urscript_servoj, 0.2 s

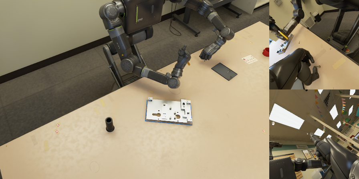R joints 37 -1 -32 61 149 -94 -15, 374 44 257, -87 29 40, 48 64 60, 0, tips 67 94 79, 22 36 73, 5 31 69, -11 27 64, -28 39 74. L joints 29 60 -33 91 100 -83 -87, 377 332 16, 0 -1 -100, 17 98 -1, 6, tips 18 -32 107, 18 -62 108, 6 -43 74, -10 -41 66, -22 -39 59. Torso joints 271. Base. Camera 1072 -720 1057, -54 35 -77, 54 84 0
servoj([0.6389, -0.0198, -0.5500, 1.0647, 2.5960, -1.6352, -0.2583]) # right
rq_move(255) # right
set_thumb([0.067, 0.094, 0.079]) # right
set_index([0.022, 0.036, 0.073]) # right
set_middle([0.005, 0.031, 0.069]) # right
set_ring([-0.011, 0.027, 0.064]) # right
set_little([-0.028, 0.039, 0.074]) # right
servoj([0.4997, 1.0484, -0.5767, 1.5877, 1.7508, -1.4510, -1.5142]) # left
rq_move(240) # left
set_thumb([0.018, -0.032, 0.107]) # left
set_index([0.018, -0.062, 0.108]) # left
set_middle([0.006, -0.043, 0.074]) # left
set_ring([-0.010, -0.041, 0.066]) # left
set_little([-0.022, -0.039, 0.059]) # left
set_torso([0.271])
set_base([0.000, 0.000, 0.0000])

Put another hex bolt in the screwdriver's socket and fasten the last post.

servoj([0.6402, -0.0200, -0.5502, 1.0658, 2.5951, -1.6364, -0.2606]) # right
set_thumb([0.064, 0.096, 0.080]) # right
set_index([0.022, 0.036, 0.069]) # right
set_middle([0.005, 0.034, 0.062]) # right
set_ring([-0.012, 0.029, 0.059]) # right
set_little([-0.028, 0.039, 0.071]) # right
servoj([0.4953, 1.0381, -0.5837, 1.5749, 1.7421, -1.4511, -1.5412]) # left
rq_move(239) # left
set_thumb([0.018, -0.031, 0.107]) # left
set_ring([-0.010, -0.040, 0.065]) # left
set_little([-0.021, -0.039, 0.059]) # left
set_base([0.000, 0.000, 0.0001])
